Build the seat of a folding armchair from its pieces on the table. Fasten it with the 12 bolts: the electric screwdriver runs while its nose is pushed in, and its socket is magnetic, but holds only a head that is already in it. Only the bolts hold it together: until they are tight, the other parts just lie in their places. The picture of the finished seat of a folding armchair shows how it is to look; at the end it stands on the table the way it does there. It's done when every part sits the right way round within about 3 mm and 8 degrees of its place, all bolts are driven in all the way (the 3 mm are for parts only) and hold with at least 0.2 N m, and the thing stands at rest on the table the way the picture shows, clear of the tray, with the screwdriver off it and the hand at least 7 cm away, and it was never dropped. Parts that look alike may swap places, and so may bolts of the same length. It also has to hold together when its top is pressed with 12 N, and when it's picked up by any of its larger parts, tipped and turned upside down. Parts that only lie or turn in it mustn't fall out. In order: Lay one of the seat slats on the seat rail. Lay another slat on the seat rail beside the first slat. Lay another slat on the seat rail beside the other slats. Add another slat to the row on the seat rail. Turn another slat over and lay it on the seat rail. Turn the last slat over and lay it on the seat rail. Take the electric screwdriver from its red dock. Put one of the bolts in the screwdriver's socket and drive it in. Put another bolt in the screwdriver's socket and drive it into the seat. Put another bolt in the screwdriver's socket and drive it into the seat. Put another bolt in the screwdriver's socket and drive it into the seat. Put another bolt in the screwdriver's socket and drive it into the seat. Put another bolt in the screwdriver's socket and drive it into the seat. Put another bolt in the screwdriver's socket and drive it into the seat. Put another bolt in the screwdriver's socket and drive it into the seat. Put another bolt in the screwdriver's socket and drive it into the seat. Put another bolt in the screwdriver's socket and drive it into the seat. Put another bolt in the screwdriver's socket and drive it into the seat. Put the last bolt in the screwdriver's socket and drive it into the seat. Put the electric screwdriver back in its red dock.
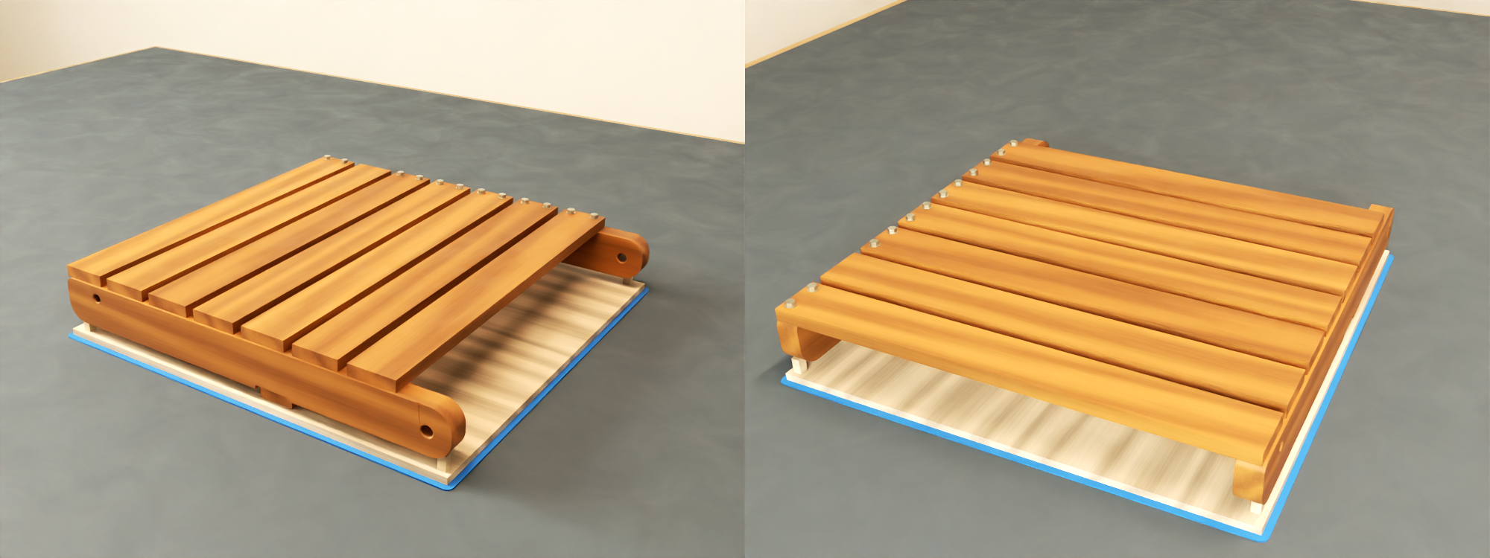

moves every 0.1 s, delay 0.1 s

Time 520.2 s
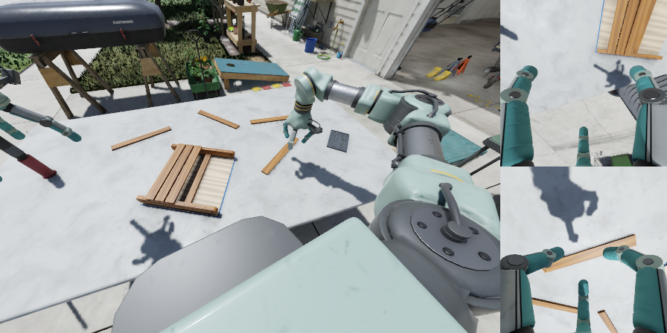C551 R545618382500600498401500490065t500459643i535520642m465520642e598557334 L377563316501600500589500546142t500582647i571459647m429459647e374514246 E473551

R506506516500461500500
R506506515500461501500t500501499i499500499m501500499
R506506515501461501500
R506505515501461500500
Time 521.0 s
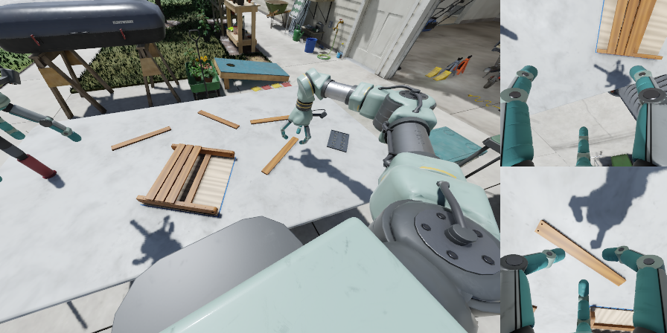C551 R551623395501600498457499410062t500461641i534520641m466520641e591556338 L378563316501600500589500546142t500582647i571459647m429459647e374514246 E473551

R507505515501461500500
R507505516501460500500
R507506516500461500500
R507506516500461500500
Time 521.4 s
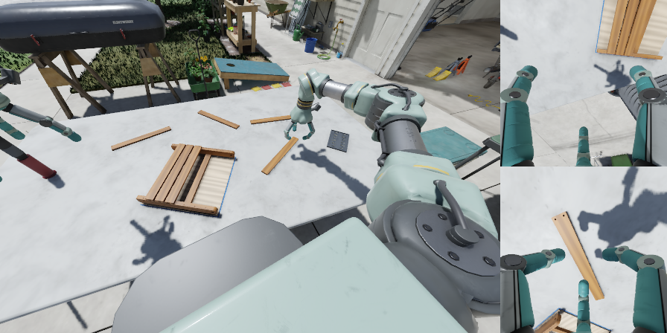C551 R554626401501600499508499400062t500461640i534520640m466520640e587556340 L378563316501600500589500546142t500582647i571459647m429459647e374514246 E473551

R507506515500461500500
R507507514501461500500i499499499m501499499
R505509512501461500500t500501499
R502512508501466500500t500501500
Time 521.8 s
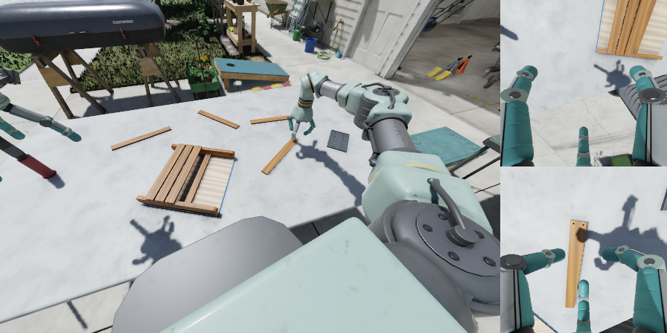C551 R557629408501600499556499417061t500461640i533519640m467519640e580557343 L378563316501600500589500546142t500582647i571459647m429459647e374514246 E473551

R499519501501479500500
R497523495
R496520493500498500500
R496513494
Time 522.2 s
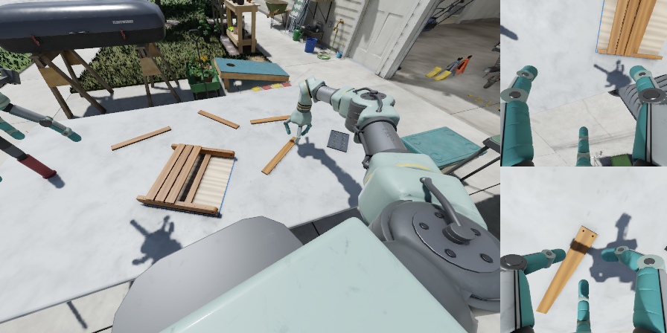C551 R557636410501600500579499438059t500462640i533519640m467519639e577561344 L378563316501600500589500546142t500582647i571459647m429459647e374514246 E473551

R497505496
hold
hold
hold
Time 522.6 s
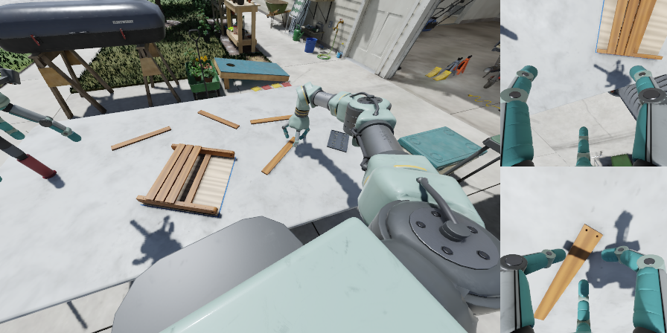C551 R556640409501600499579499439059t500462640i533519640m467519639e576563344 L378563316501600500589500546142t500582647i571459647m429459647e374514246 E473551

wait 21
R499498497
R497498493
R493499487
R486500479
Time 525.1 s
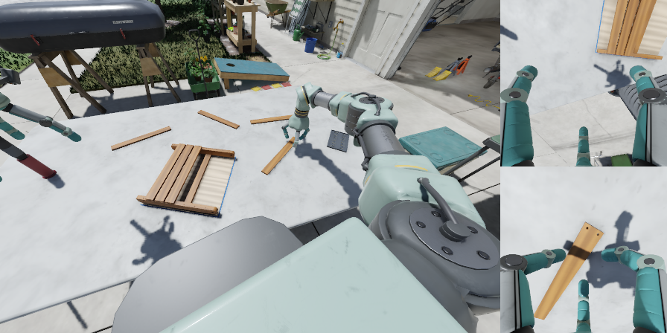C551 R555640408501600500579499439059t500462640i533519640m467519639e577563344 L378563316501600500589500546142t500582647i571459647m429459647e374514246 E473551

R480501473
R476500470
R476500468500499500500
R476501467
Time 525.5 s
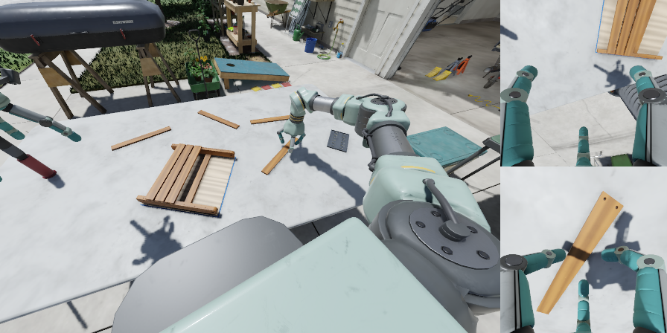C551 R548641398501600500579499439059t500462640i533519640m467519639e583562341 L378563316501600500589500546142t500582647i571459647m429459647e374514246 E473551

R480503471
R487505482
R494506492
R498506498
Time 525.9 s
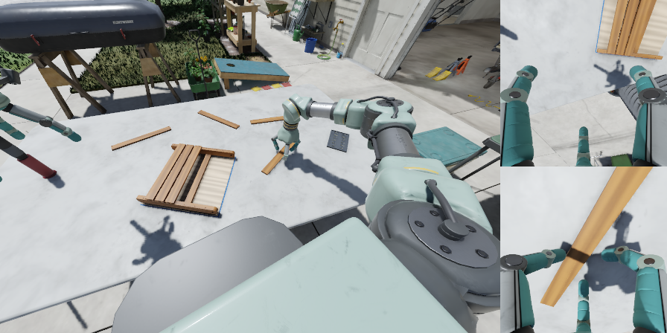C551 R542643390501600500579499439059t500462640i533519640m467519639e587562340 L378563316501600500589500546142t500582647i571459647m429459647e374514246 E473551

hold
R500500499
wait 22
R500499499
R500500499
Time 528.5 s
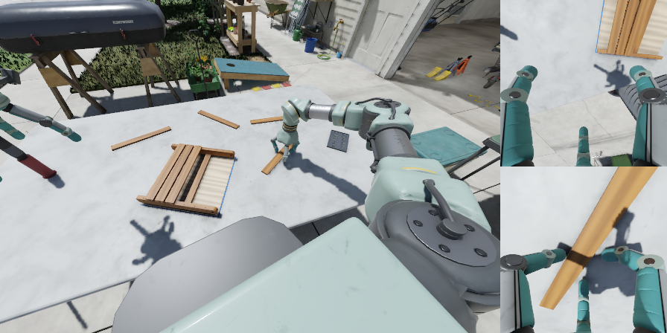C551 R541644390501600500579499439059t500462640i533519640m467519639e586564340 L378563316501600500589500546142t500582647i571459647m429459647e374514246 E473551

R499501499
R499501499
R499501499
R499501499
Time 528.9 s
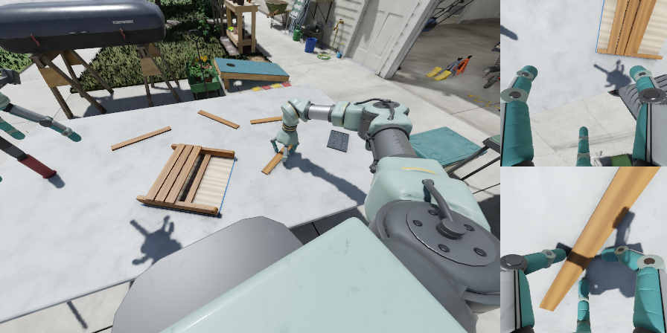C551 R541645390501600500579499439059t500462640i533519640m467519639e586564340 L378563316501600500589500546142t500582647i571459647m429459647e374514246 E473551

R499501499
R500501499
R500501499
R500501499
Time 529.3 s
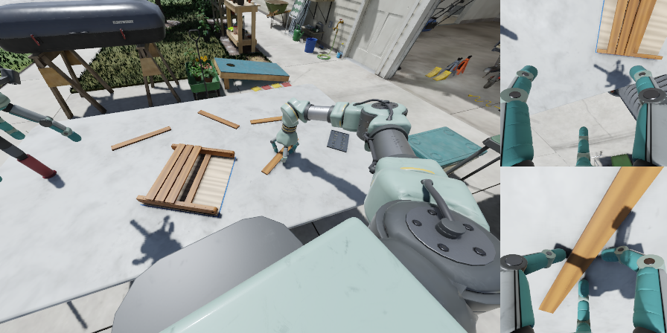C551 R541646390501600500579499439059t500462640i533519640m467519639e585564340 L378563316501600500589500546142t500582647i571459647m429459647e374514246 E473551

R500502498
R500498499t500499500
R501498498
hold
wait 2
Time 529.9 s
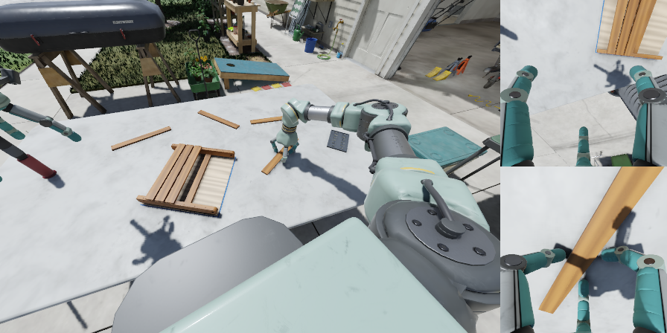C551 R541646390501600500579499439060t500462640i533519639m467519639e585565340 L377563316501600500589500546142t500582647i571459647m429459647e374514246 E473551

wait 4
Rt500501499i499499498m501499498
R500499499t500503499i499499500m501499500
R500501499t500505499i495497499m505497499
R500502499t500507498i492496498m508496498
R501502499
R501503499
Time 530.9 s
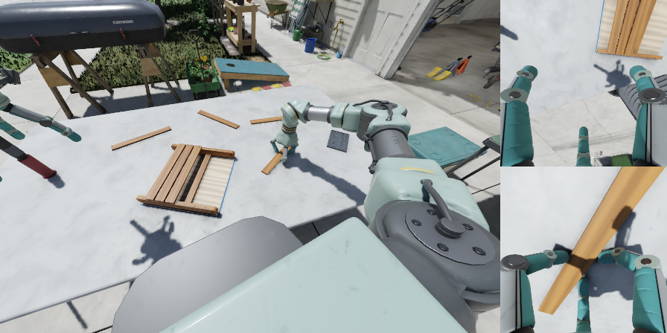C551 R541647390501600500579499439047t500468637i527515638m473515637e585565340 L378563316501600500589500546142t500582647i571459647m429459647e374514246 E473551

R501503499t500503499i497498498m503498498
R501503499
R501503499t500504498i497498497m503498497
R501503498t500506495i495496493m505497493
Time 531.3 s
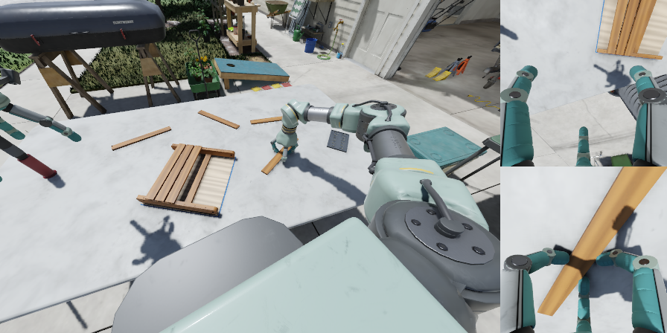C551 R541647390501600500580500439043t500468636i524515636m476515636e585565340 L378563316501600500589500546142t500582647i571459647m429459647e374514246 E473551

Rt500510494i493495493m507495494
R501499498t500509495m506495495
R500495499m504495498
R500491499i497495498m503495498
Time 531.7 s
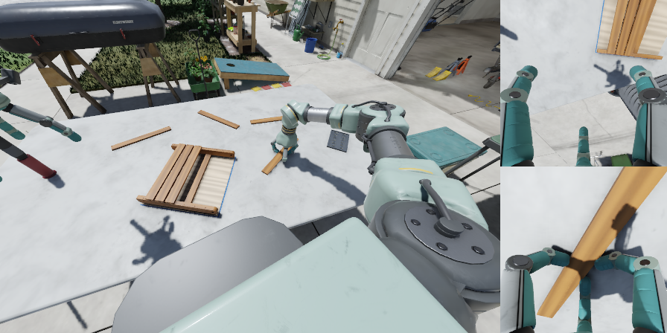C551 R541648390501600500579499439037t500470633i520515631m480514631e585566340 L378563316501600500589500546142t500582647i571459647m429459647e374514246 E473551

R500487500i498495498
R500483499i498495498
R500478498
R500481498
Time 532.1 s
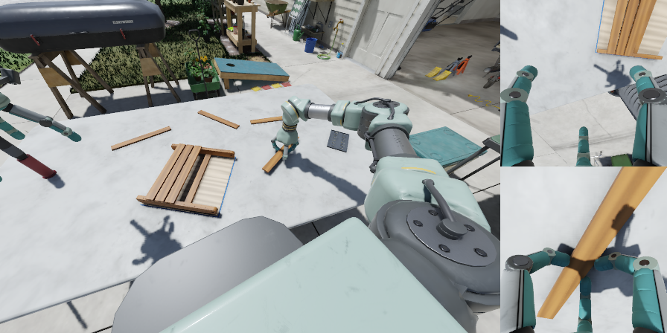C551 R541643390501600500579499439036t500470633i519515631m481515631e585564340 L378563316501600500589500546142t500582647i571459647m429459647e374514246 E473551

R500489498
hold
hold
hold
hold
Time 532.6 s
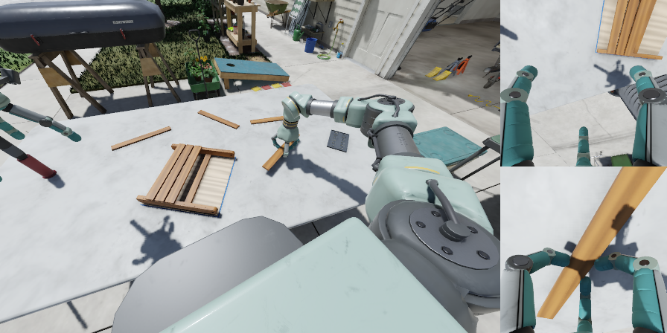C551 R541640390501600500579499439036t500470633i519515631m481515631e587561340 L378563316501600500589500546142t500582647i571459647m429459647e374514246 E473551

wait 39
R500496499
R499490499
R493483498501499501500
R478478496501497502500
R464474494501495502500
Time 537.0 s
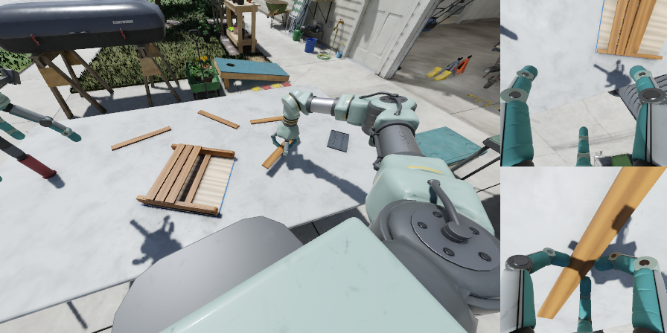C551 R539636390500600500580500440036t500470633i519515631m481515631e587560340 L378563316501600500589500546142t500582647i571459647m429459647e374514246 E473551

R453472493501493502500
R449472493501492503500
R447473492501492503500
R446476491501492503500
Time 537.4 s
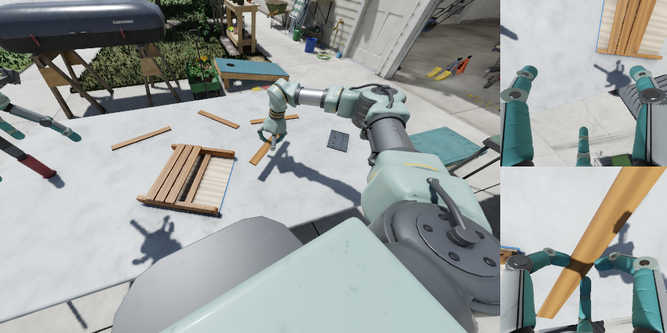C551 R522627388497600502585504448036t500470633i519515631m481515631e580557343 L378563316501600500589500546142t500582647i571459647m429459647e374514246 E473551

R447480491501492504500
R447484492501492504500
R448486493502492504500
R447488492502492504500
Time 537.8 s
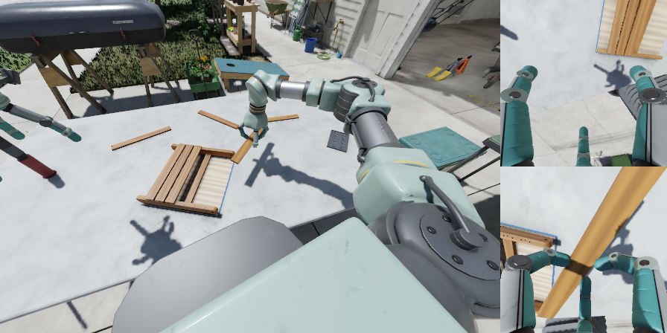C551 R501620385492600502590508457036t500470633i519515631m481515631e568554347 L378563316501600500589500546142t500582647i571459647m429459647e374514246 E473551

R446489491502492504500
R446491489502491503500
R446494488503491503500
R446499489503492504500
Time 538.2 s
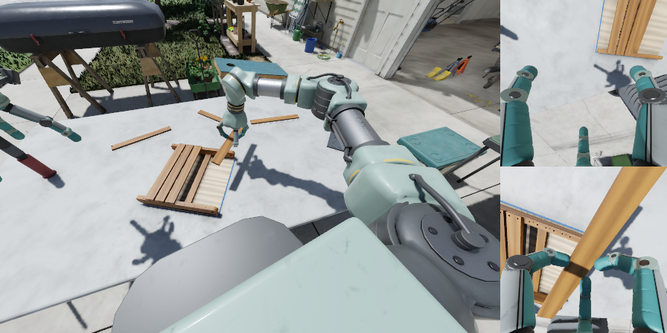C551 R483617382488599503593512466036t500470633i519515631m481515631e553553350 L378563316501600500589500546142t500582647i571459647m429459647e374514246 E473551

R445504491503492504500
R446508492502492504500
R449512493502492503500
R459516494502493503500
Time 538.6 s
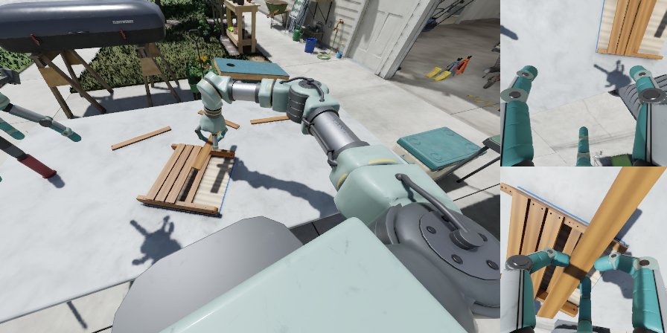C551 R459619379483598505596518478036t500470633i519515631m481515631e537555349 L378563316501600500589500546142t500582647i571459647m429459647e374514246 E473551

R474519495
R489519497
R498515498501500501500
R501509499
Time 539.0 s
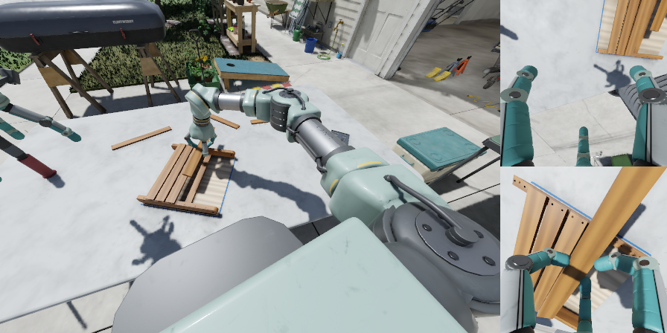C551 R450626378481598505597520483036t500470633i519515631m481515631e526560347 L378563315501600500589500546142t500582647i571459647m429459647e375514246 E473551

hold
hold
hold
hold
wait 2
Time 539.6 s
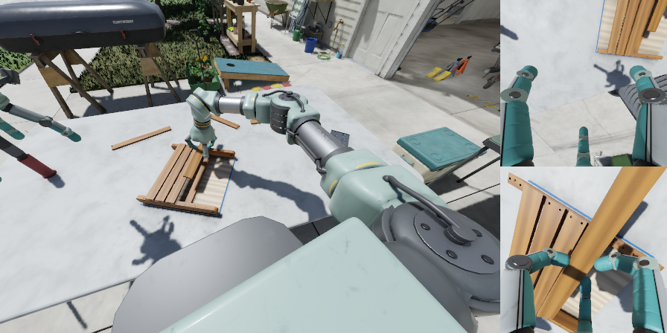C551 R450628378480598506596521483036t500470633i519515631m481515631e526562347 L378563315501600500589500546142t500582647i571459647m429459647e375514246 E473551

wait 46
R501499497
R501499494
R500501488
R498502478
R497504469
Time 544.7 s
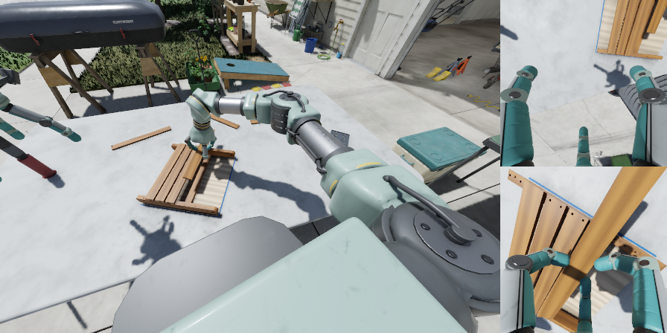C551 R450628376480598506596521483036t500470633i519515631m481515631e527562347 L378563315501600500589500546142t500582647i571459647m429459647e375514246 E473551

R496505463500499500500
R496506462
R496506462
R496506466499500501500
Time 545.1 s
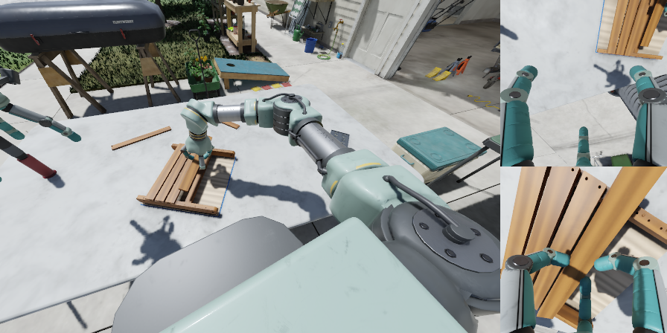C551 R448631363480598506597521484036t500470633i519515631m481515631e528564347 L378563315501600500589500546142t500582647i571459647m429459647e375514246 E473551

R498506478
R500506490
R501504497
R501502498
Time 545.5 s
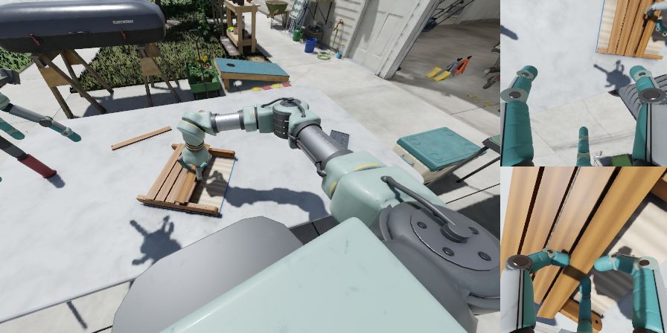C551 R446634354479598506596521484036t500470633i519515631m481515631e528566347 L378563316501600500589500546142t500582647i571459647m429459647e375514246 E473551

R501500499
hold
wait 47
R501499500500500499500
R501500500500500497500
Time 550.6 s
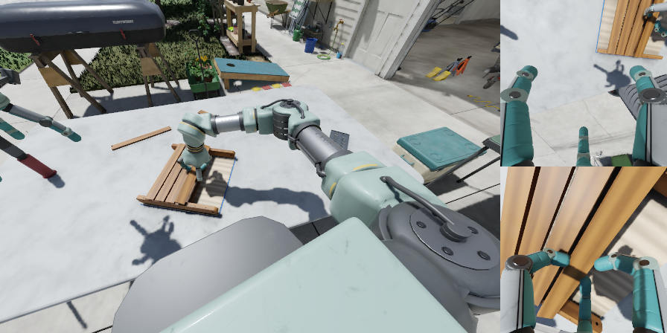C551 R446635354479598505596521484036t500470633i519515631m481515631e528567346 L378563316501600500589500546142t500582647i571459647m429459647e375514246 E473551

R500501500500500497500
R501501500
R501501500
hold
